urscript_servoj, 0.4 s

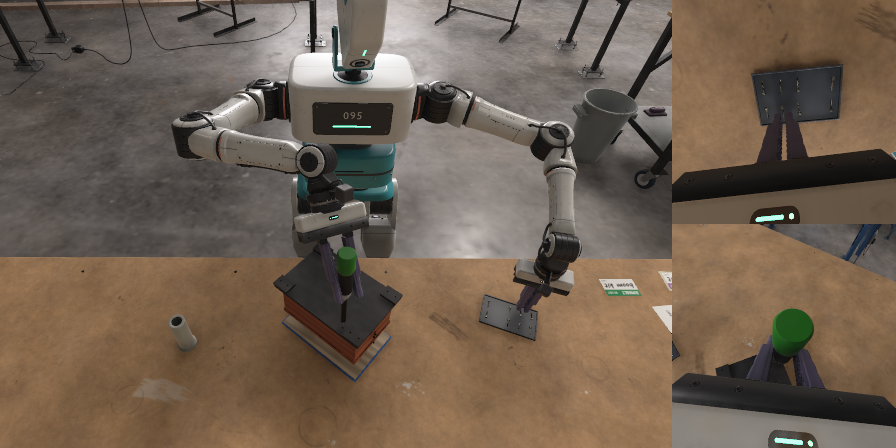R joints 105 23 -88 88 -106 70 -132, 630 -23 1095, 61 23 -76, 35 -94 0, 30. L joints 79 66 -97 79 -92 75 -7, 463 476 790, -4 1 -100, -34 -94 0, 7. Torso joints 344. Base. Camera 1087 -64 1767, -69 2 -72, 1 100 2
servoj([1.8241, 0.4046, -1.5316, 1.5316, -1.8583, 1.2192, -2.2954]) # right
rq_move(196) # right
servoj([1.3817, 1.1581, -1.6958, 1.3767, -1.5972, 1.3053, -0.1196]) # left
rq_move(240) # left
set_torso([0.344])
set_base([0.000, 0.000, 0.0000])

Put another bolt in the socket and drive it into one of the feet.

servoj([1.8115, 0.4084, -1.5387, 1.5424, -1.8731, 1.2084, -2.2854]) # right
rq_move(254) # right
servoj([1.3709, 1.0469, -1.7177, 1.2452, -1.5962, 1.3924, -0.0878]) # left
rq_move(238) # left
set_base([0.000, 0.000, -0.0004])
